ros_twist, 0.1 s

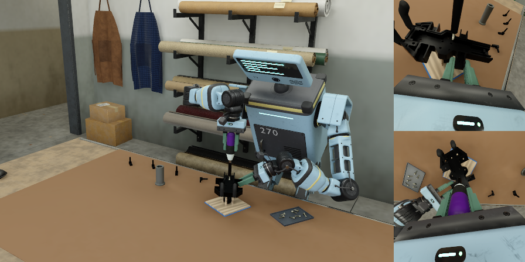R 524 -51 259, 2 1 -100, 26 -97 0, 35. L 478 -17 92, 39 -77 -51, -89 -45 0, 21. Base. Camera 1859 638 822, -80 -51 -31, -54 84 2

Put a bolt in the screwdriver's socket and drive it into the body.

right_twist: {linear: {x: 0.004, y: -0.002, z: 0.001}, angular: {x: 0.00, y: 0.00, z: 0.00}}
right_gripper: {position: 0.000}
left_twist: {linear: {x: 0.000, y: -0.006, z: -0.001}, angular: {x: 0.00, y: -0.01, z: 0.09}}
left_gripper: {position: 0.000}
cmd_vel: {linear: {x: 0.000, y: 0.000}, angular: {z: 0.00}}
